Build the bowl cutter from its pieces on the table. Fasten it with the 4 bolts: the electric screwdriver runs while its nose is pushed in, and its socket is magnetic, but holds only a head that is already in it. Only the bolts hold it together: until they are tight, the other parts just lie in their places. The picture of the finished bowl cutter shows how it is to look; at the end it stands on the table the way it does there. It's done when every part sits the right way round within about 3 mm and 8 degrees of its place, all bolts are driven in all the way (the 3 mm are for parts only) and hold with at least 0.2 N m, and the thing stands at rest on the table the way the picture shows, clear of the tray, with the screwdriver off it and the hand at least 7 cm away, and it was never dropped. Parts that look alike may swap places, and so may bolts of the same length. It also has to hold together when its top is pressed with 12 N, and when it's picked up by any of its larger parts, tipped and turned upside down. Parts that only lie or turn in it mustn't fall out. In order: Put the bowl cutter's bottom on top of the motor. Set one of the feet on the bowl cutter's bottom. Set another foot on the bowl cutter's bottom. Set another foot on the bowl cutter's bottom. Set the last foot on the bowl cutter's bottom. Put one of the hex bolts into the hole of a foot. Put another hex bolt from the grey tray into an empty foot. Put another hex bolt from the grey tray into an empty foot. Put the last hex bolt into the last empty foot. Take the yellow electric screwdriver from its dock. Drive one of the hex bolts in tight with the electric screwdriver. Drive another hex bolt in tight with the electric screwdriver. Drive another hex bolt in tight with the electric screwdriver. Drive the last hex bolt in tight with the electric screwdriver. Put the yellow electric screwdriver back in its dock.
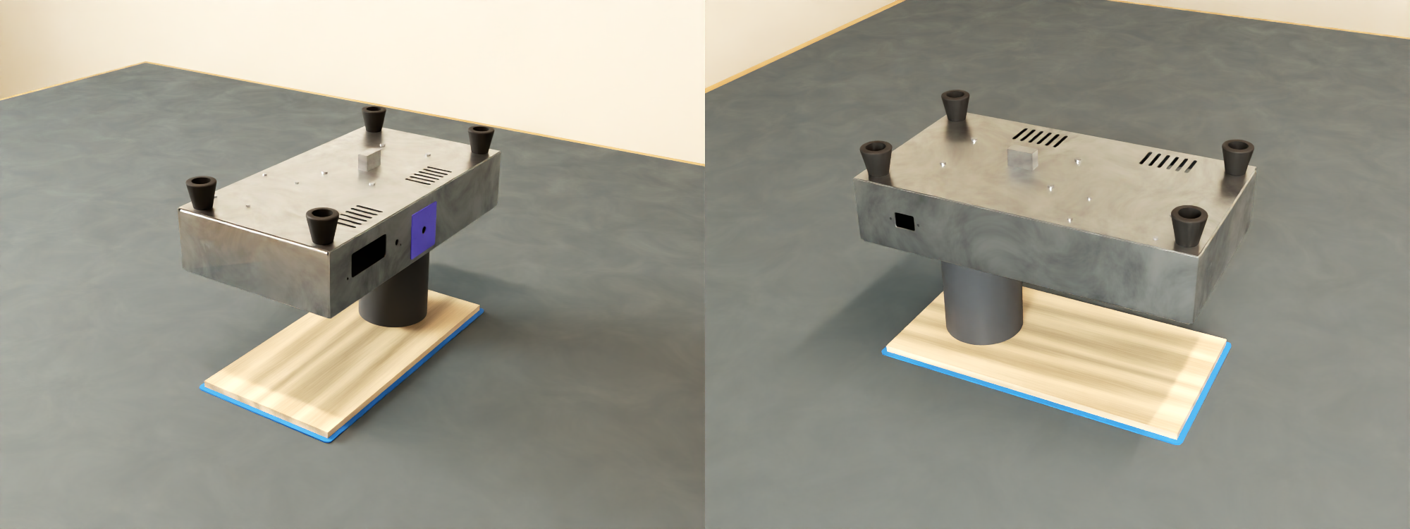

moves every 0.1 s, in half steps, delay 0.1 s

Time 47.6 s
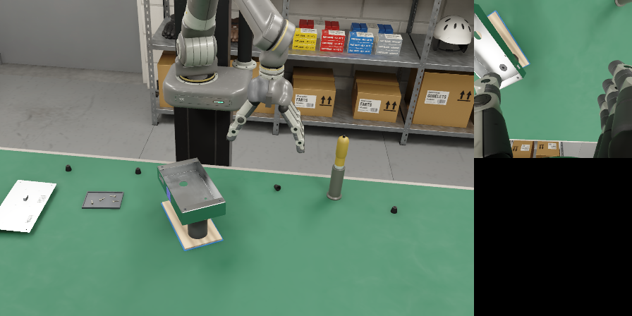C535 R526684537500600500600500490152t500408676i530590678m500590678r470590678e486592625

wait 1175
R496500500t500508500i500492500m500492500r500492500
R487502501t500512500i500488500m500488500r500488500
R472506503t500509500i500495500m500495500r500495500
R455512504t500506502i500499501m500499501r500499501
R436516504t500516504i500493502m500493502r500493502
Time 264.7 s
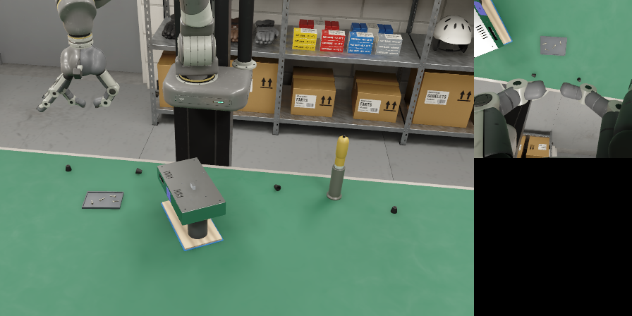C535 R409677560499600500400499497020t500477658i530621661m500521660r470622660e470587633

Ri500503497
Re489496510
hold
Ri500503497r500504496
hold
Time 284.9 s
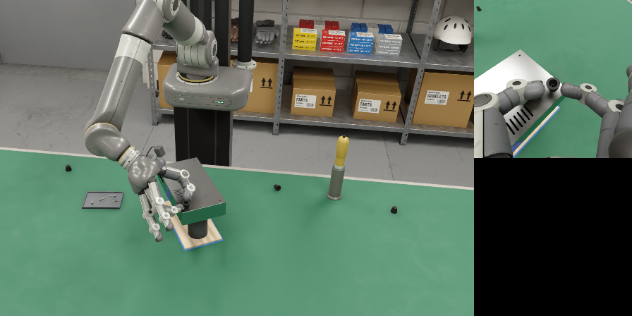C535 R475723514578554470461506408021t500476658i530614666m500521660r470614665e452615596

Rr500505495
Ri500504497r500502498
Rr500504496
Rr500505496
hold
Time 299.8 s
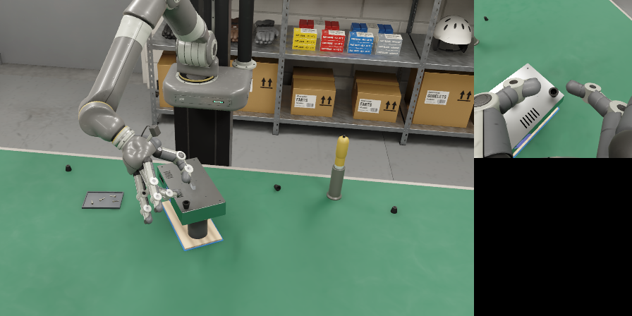C535 R473709515578554470460506408050t500464669i530625657m500537673r470625657e454608602

Rt500455503
Rt500475497m500522496
Rt500487497m500508498
hold
hold
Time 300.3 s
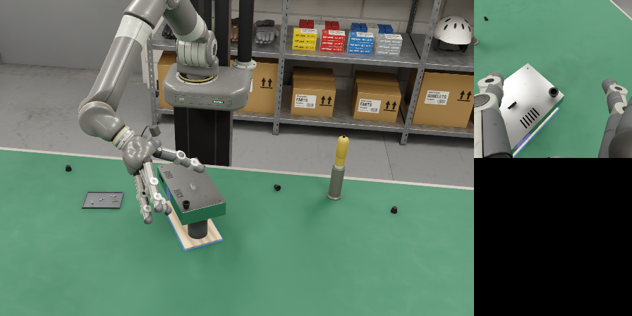C535 R473709515578554470460506408152t500409677i530625657m500590678r470625657e454608602

Rt500499499
hold
hold
hold
hold
hold
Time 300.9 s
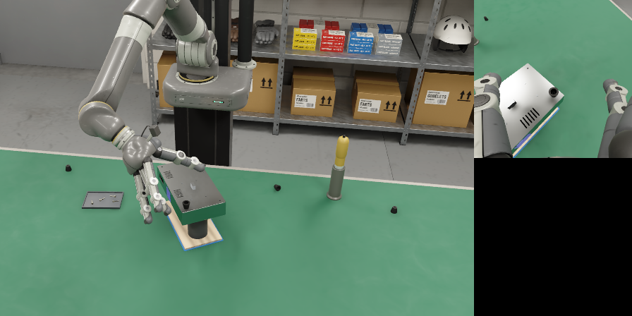C535 R473709515578554470460506408152t500407676i530625657m500591678r470625657e454608602

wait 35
Rt500503500m500497500
R495502504503502502500t500511500m500489500
R486504510504502505500t500512500m500488500
R475506520506504509500t500511500m500489500
R464510531513508513500t500509500m500490500
R448516545518512521500t500507500m500489500
R431520556522514526500t500506500m500489500
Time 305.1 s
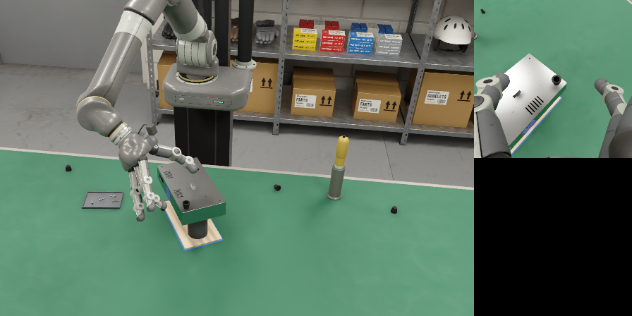C535 R467710519573561470456509410131t500422676i530625657m500575679r470625657e455606605

R425520562523514527500t500506499m500489499
R424522561523514527500t500507499m500489499
R426524560525514528500t500508500m500489500
R426524560525514528500t500508500m500487500
R427524563524514529500t500509500m500487500
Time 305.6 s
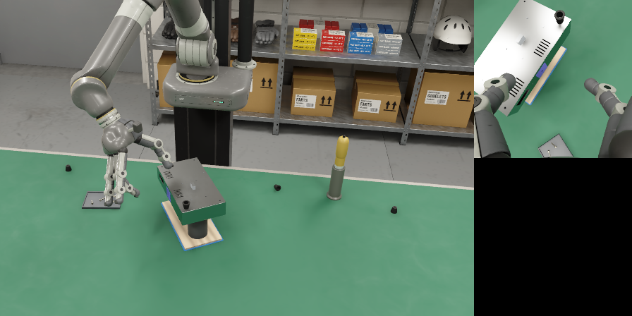C535 R447717536552582476441515421104t500431676i530625657m500558678r470625657e459599612

R425524562524514529500t500509500m500488500
R426524560525514528500t500509500m500488500
R426524560525514528500t500509500m500488500e525504490
R426524560526514530500t500509500m500488500
R426524560526514530500t500509500m500488500
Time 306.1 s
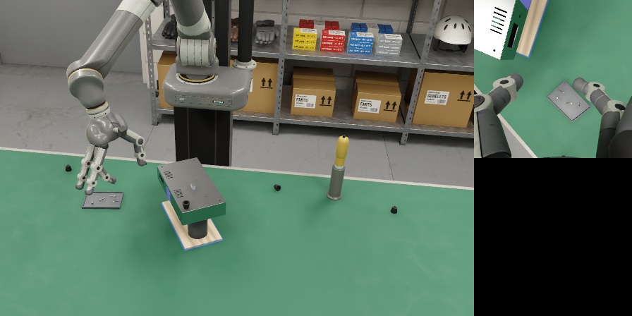C535 R426723553527596491427514433074t500443676i530625657m500540678r470625657e464598613

R425526559525514528500t500511500m500488500
R424526561525514528500t500512500m500490500
R425526559527514529500t500512500m500495500
R425528559526514530500t500512500m500497500
R424530561524514529500t500512500
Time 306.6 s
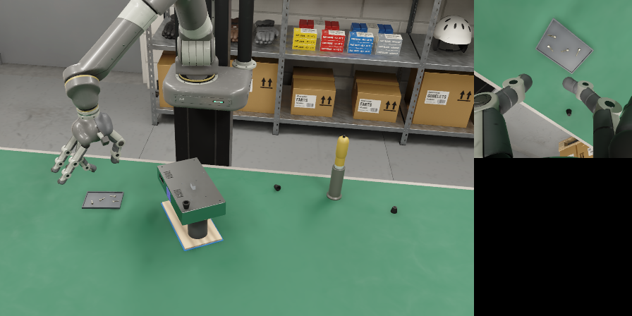C535 R405730570502599511415507447044t500457676i530625657m500525678r470625657e468603606

R424530561525514528500t500513500
R425530559525514528500t500502499m500497499
R429532557524512529500t500508497i500498502m500485495r500497503e518572438
R432532554518510523500t500516494i500494505m500473489r500493506
R437534550512506515500t500521493i500492507m500470486r500493506
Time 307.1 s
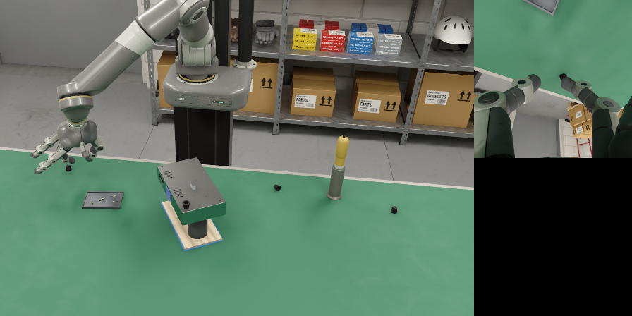C535 R384738587480592534408495460027t500469675i530624657m500520677r470624657e472617592

R449534543506502509500t500516495i500492506m500483492r500492506
R465534532502500504500t500494504i500505496m500522509r500505495
R482528517
R492520509
R498510503
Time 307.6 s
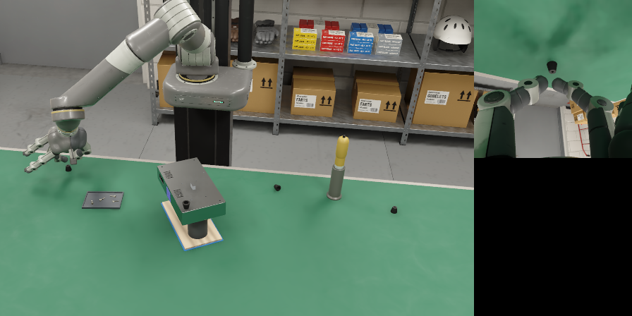C535 R372746597475588540408491463012t500479674i530622659m500514676r470621660e465626586

Ri500502498
hold
hold
Ri500503497
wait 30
R499500502
R498504503
R498508503
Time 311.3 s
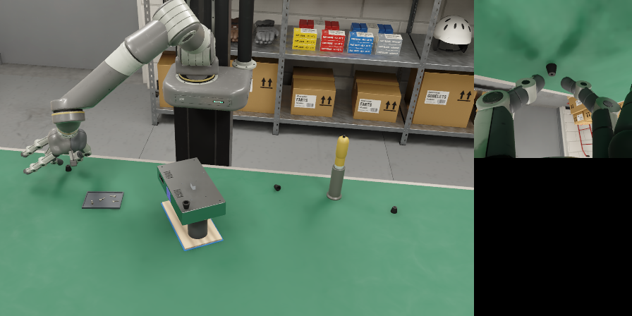C535 R372748598475588540408491462024t500475676i530622659m500522678r470624657e465627585

R497514505
R495518508
R496520507
R500518504
R500512500
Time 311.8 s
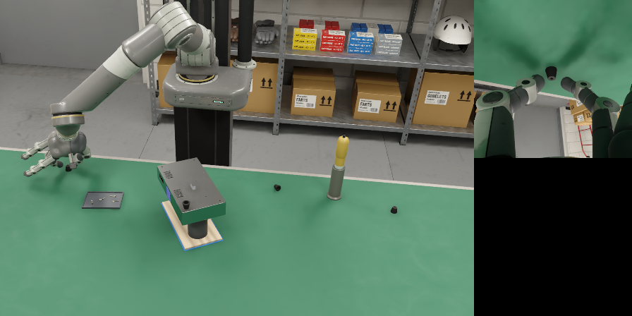C535 R371752600475588540408491463024t500475676i530622659m500522678r470624657e462629584

R500508500
hold
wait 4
Ri500503498m500499500
R500504500t500503499i500501499m500495498r500498502
Rt500505498i500497503m500491497r500495504
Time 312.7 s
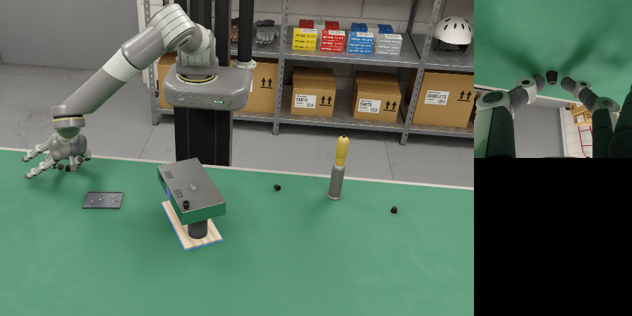C535 R371754600475588540408491462024t500475676i530623659m500522678r470624657e462630584

Rt500507498i500493506m500490497r500493506
Ri500492506m500492498r500492506
Rt500506499i500492506m500495499r500492506
Ri500492506m500495499r500492506
Rt500505499i500492505r500492505
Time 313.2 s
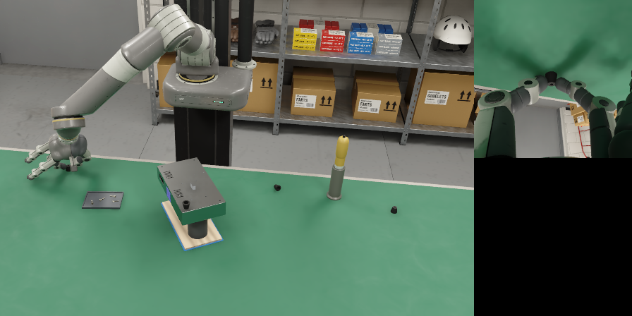C535 R371754600475588540408491462010t500480674i530615665m500513675r470616664e462630584

Rt500505499i500492505m500494498r500492505
Ri500493504r500492505
Rt500505499i500492504r500492504
Ri500493504m500493498r500492504
Ri500493503r500493504
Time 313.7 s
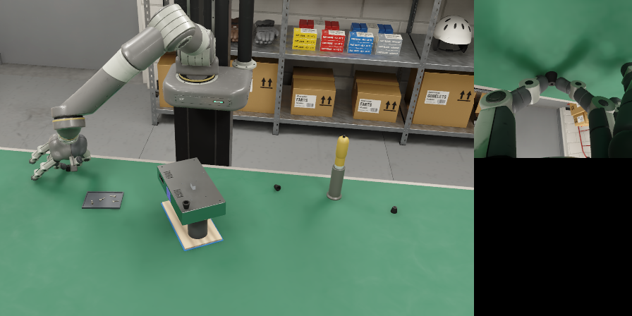C535 R371754600475588540408491462009t500481675i530604672m500513676r470604671e462630584

Rt500506499i500494503r500495503
Rr500495503
Rt500506498i500497501
Rt500506498m500492497
hold
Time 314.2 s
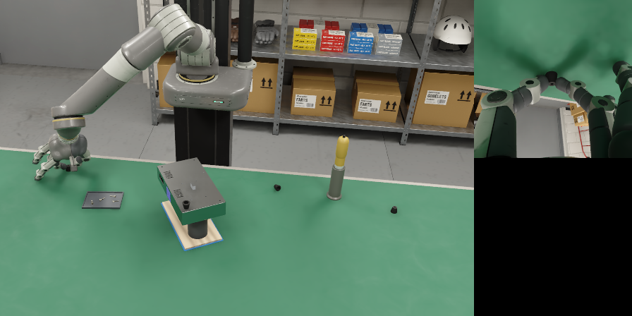C535 R371754600475588540408491462009t500481675i530595676m500513676r470595676e462630584

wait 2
R499498502496500500500
R498494503489500495500m500493498
R497494505479498492500t500505499
R497494505470496488500m500494498
R498494506460496484500e425422580
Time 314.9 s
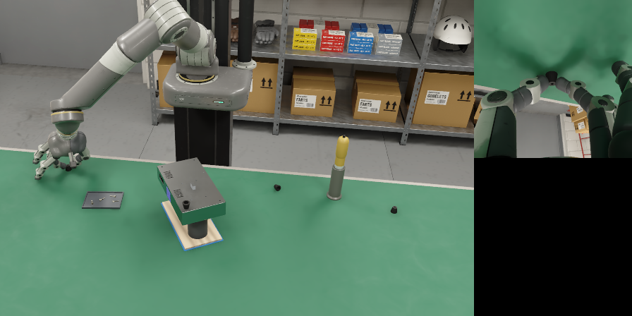C535 R371753600478592533408491463009t500481675i530594676m500514677r470594676e457624588

R497494508457496482500m500493497e419430591
R497494508455496481500e418442592
R497496508455496481500e419456591
R496498510454498483500m500493498e420472584
R496500510452498482500e422488574
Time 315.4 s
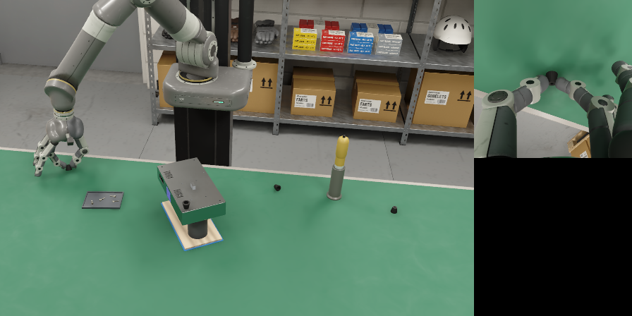C535 R371753601493600495408491462009t500481676i530594676m500513676r470594676e437608611

R497500508452496482500e424504563
R497502505454496483500
R495502504460496484500
R495504504466498486500
R499506502476498489500
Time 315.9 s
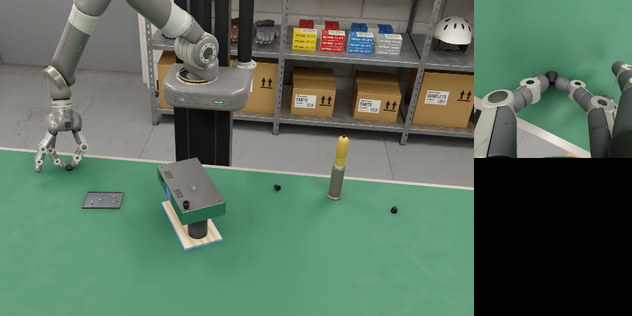C535 R370754602508590456408491463009t500482676i530594676m500513677r470594676e417608628

R499506502484498495500m500494498
R499504502492500497500t500502499m500497499
Rt500499500m500501500
R501500498498500499500t500498500m500502500
Rt500497500m500503500
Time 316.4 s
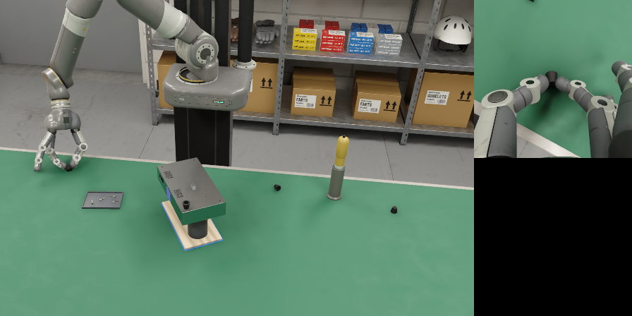C535 R370755602513583446408490463010t500481676i530594676m500514677r470594676e410612633

Rt500497500m500503500
hold
Rt500499500
Rt500498500m500502500
Rt500496500i500514493m500506500r500515492
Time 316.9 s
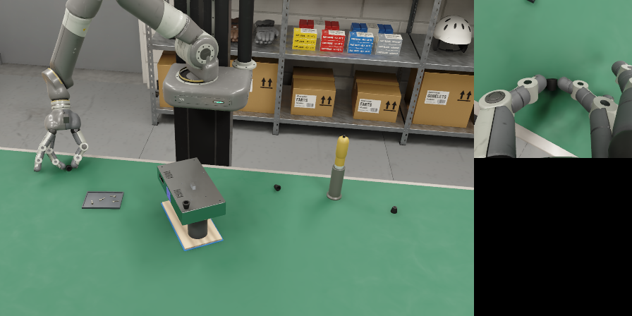C535 R370754602513583445408490463016t500478676i530594676m500517677r470594676e410612633

Rt500496500i500517491m500506501r500517491
Ri500521488m500505501r500520488
Rt500498500i500518488r500516489
R500492500502500501500i500513490r500513490
R502482501504500500500i500508493m500501500r500509493
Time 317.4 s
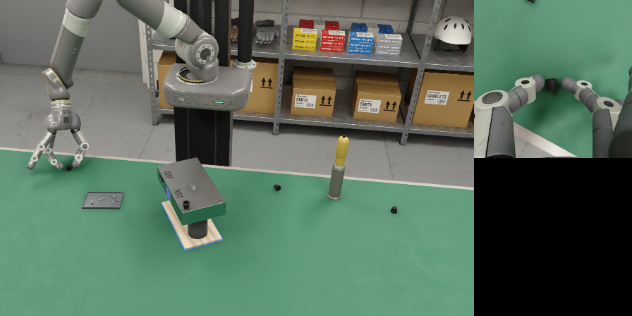C535 R370755602514583445408490463026t500474676i530616664m500523678r470615665e410612633

R503476499519502507500
R503478495536504514500r500502498
R505478492546504517500r500501499e583460463
R504478493546504517500e579466469
R499478497541504517500r500503497
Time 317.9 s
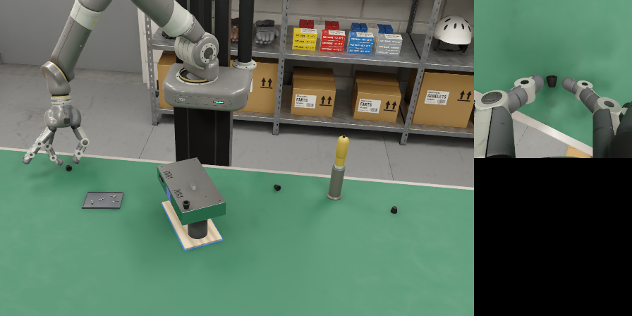C535 R371749602505594465407492463028t500473676i530624657m500524678r470622659e424604627

R500482493539502517500e568492453
R501488491531500515500
R498492496521502508500
R501496498511502505500
hold
